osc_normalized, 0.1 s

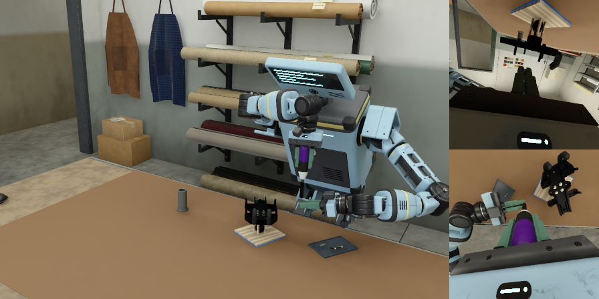R 495 94 296, 2 1 -100, 26 -97 0, 34. L 489 103 141, 17 -97 -18, 98 17 0, 4. Base. Camera 1863 639 822, -80 -51 -31, -54 84 2

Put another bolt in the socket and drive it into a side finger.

[0.000, 0.000, 0.000, 0.000, 0.000, 0.000, 1.00, 0.000, 0.000, 0.000, 0.000, 0.000, 0.000, 1.00, 0.000, 0.000, 0.000]
